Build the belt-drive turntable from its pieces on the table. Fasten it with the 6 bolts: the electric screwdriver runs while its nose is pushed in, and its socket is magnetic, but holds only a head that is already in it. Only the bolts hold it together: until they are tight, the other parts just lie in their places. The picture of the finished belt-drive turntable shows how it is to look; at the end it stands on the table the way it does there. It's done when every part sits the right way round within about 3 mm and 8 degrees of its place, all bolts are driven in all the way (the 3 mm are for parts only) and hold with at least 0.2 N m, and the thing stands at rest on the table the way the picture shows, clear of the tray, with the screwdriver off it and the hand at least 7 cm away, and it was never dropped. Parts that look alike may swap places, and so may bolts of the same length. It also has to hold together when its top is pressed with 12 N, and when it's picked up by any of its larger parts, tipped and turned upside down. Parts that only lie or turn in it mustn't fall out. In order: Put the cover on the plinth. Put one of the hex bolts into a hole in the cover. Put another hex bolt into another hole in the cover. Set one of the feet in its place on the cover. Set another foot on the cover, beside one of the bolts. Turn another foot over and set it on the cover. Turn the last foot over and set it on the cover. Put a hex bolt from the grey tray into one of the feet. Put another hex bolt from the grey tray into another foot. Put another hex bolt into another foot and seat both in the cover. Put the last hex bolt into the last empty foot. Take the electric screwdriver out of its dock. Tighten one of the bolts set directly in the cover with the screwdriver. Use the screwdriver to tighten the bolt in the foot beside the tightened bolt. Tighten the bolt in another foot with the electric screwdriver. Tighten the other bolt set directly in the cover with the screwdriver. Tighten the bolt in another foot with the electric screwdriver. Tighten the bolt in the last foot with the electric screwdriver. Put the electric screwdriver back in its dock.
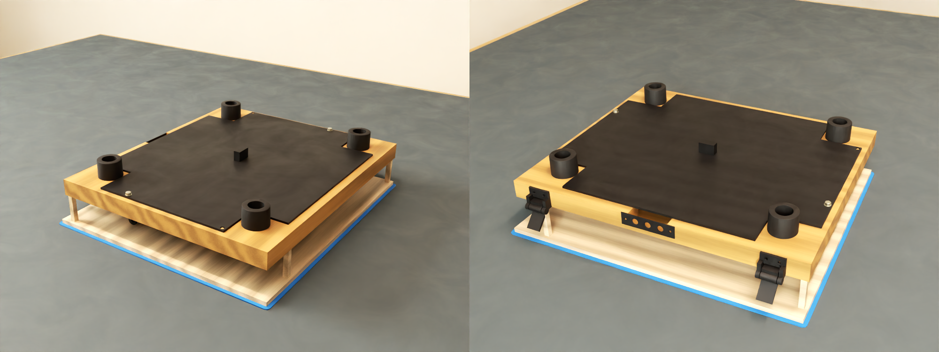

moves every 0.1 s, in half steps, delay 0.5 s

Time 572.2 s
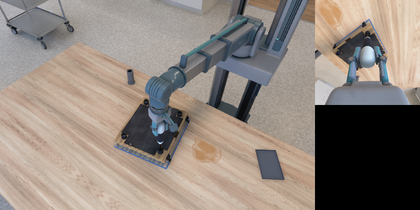C549 R495700394502600500417501444035e511647413

R500508500
hold
hold
hold
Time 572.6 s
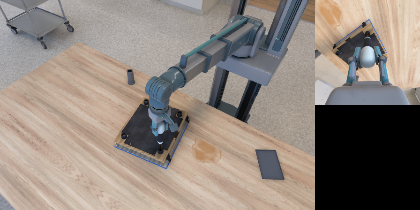C549 R495700394502600500418501443035e511647413

hold
hold
hold
hold
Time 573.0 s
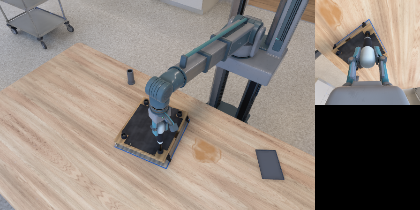C549 R495700394502600499417501444035e511647413

hold
hold
hold
hold
hold
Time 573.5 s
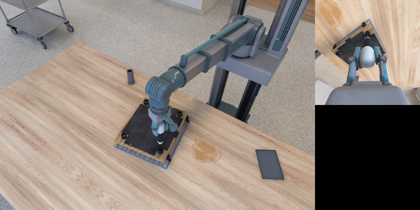C549 R495700394502600499417501444035e511647413

hold
hold
hold
hold
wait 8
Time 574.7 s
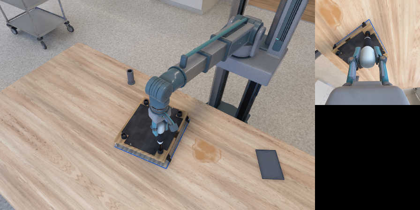C549 R495700394502600499417501444035e511647413

hold
hold
hold
hold
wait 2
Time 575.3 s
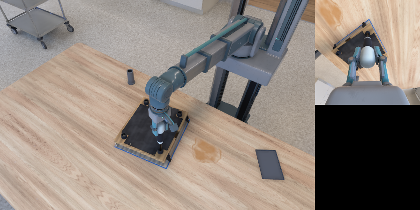C549 R495700394502600499417501444035e511647413

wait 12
R500506500
R500500500
R500494500
R500488500
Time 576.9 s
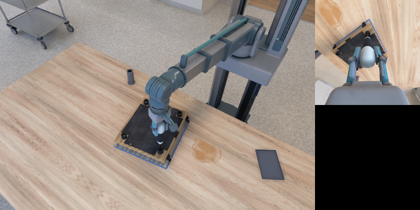C549 R495700394502600499417501444035e511647413

R500480500
R502466499
R487456505
R461456514
R429464521
